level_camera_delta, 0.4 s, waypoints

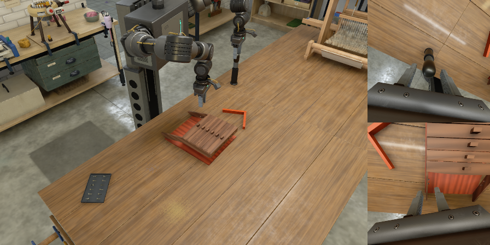R 72 873 1140, 0 100 0, -42 0 -91, 30. L 296 804 1513, -1 100 0, -48 0 -88, 60. Base. Camera 1008, -2 66 75, 100 3 0

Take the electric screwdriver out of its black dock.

R500500500 L499560500500500500500 B500500500
